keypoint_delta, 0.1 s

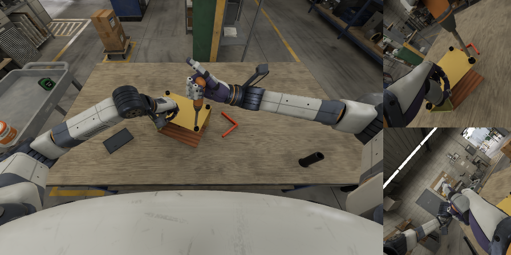R -21 266 282, -79 -15 -60, -58 -14 80, 0, tips 66 95 79, 21 35 71, 5 30 65, -11 28 63, -28 41 73. L -87 478 342, 4 100 5, -66 6 -75, 0, tips 17 -42 107, 20 -52 108, 7 -45 66, -10 -42 59, -21 -41 53. Base. Head 0 58. Camera 719, 0 85 53, 100 0 0

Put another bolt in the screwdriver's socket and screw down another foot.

R500510500500503499500503499t497501500i500501496m500504494r500503495l500500498 L509500501488499488496501494t501496497i500503498m500500500r500500500l500500500
